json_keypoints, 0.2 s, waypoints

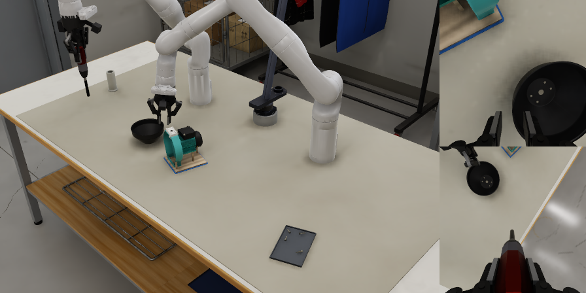R 600 -320 401, 0 0 -100, 86 50 0, 30. L 370 -192 98, 9 -9 -99, 70 -70 13, 25. Camera 1416 1238 1095, -57 -61 -54, -71 70 -4
{"right": {"points": [600.5, -320.1, 521.0, 578.7, -332.3, 400.9, 621.9, -307.2, 401.0]}, "left": {"points": [359.2, -181.1, 216.6, 385.8, -208.2, 100.5, 354.0, -176.2, 94.7]}}

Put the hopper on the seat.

{"right": {"points": [600.3, -320.1, 521.9, 583.3, -329.6, 401.9, 617.2, -309.9, 401.9]}, "left": {"points": [361.6, -182.1, 198.6, 387.8, -209.2, 82.5, 356.0, -177.3, 76.7]}}
